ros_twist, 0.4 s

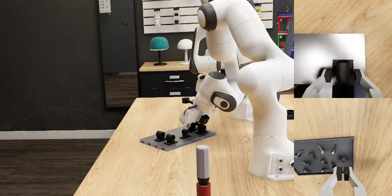R 224 -678 33, 0 1 -100, -100 4 0, 4. L 331 -84 44, 38 -36 -85, -69 -73 0, 44. Camera 285 1829 600, 13 -97 -22, -99 -12 -5

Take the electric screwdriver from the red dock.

right_twist: {linear: {x: 0.000, y: 0.000, z: 0.000}, angular: {x: 0.00, y: 0.00, z: 0.00}}
right_gripper: {position: 0.007}
left_twist: {linear: {x: -0.001, y: 0.028, z: 0.078}, angular: {x: 0.00, y: 0.00, z: 0.00}}
left_gripper: {position: 0.056}
